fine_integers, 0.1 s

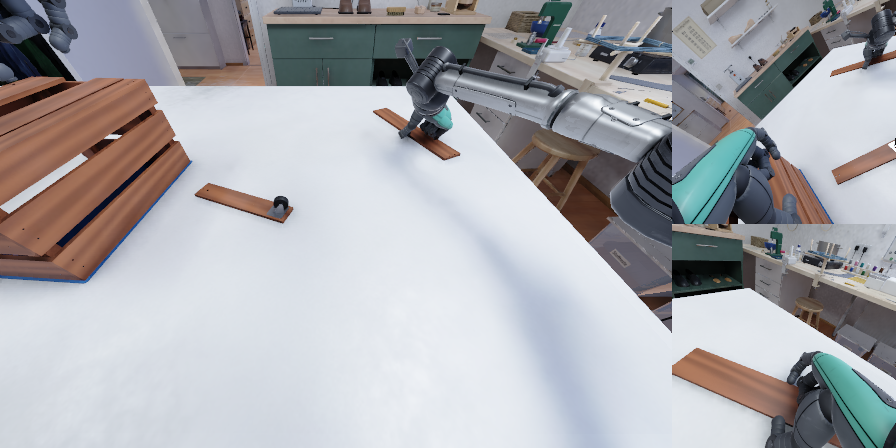R 849 -207 759, 39 20 -90, 46 -89 0, 28, tips 17 18 107, 17 77 108, 6 45 63, -10 43 56, -21 42 51. L 555 305 977, 17 -5 -98, -95 26 -17, 30, tips 16 -16 107, 16 -78 107, 7 -43 74, -10 -40 66, -21 -39 60. Base. Head 0 23. Camera 279 0 1044, 66 0 -75, 0 -100 0
84896,-20734,75937,-28844,-6959,-6620,2791,1678,1787,10704,1669,7662,10770,609,4494,6293,-986,4299,5620,-2140,4161,5124,55527,30456,97670,-18406,24050,-2133,2976,1568,-1589,10699,1631,-7816,10733,661,-4314,7431,-996,-3995,6570,-2132,-3901,5959,0,0,0,-1,4000

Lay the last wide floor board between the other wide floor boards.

84931,-20728,76076,-28831,-6956,-6611,1295,1591,2387,10500,1749,7000,10608,608,4495,6329,-996,4249,5644,-2106,4093,5150,55523,30422,97637,-18408,24050,-2131,2981,1562,-1584,10693,1629,-7820,10728,662,-4317,7400,-994,-4000,6531,-2128,-3901,5967,5,0,0,7,4002
